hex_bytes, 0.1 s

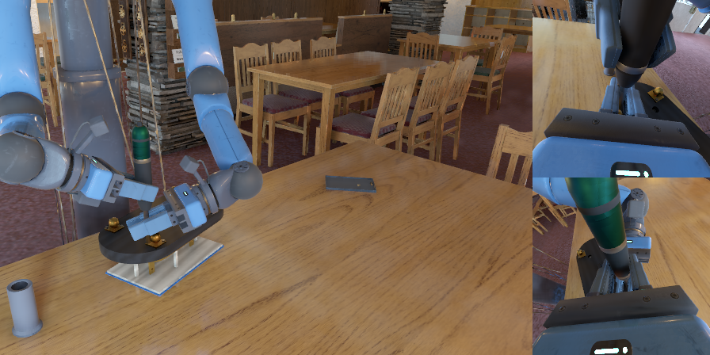R -208 358 793, 68 46 58, 64 2 -77, 30. L -226 435 787, -87 30 -39, -41 -1 91, 14. Base. Camera 573, 1 38 92, 100 -3 0

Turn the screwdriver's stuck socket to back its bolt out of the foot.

800800800800800800FFF800800800800800800E25800800800
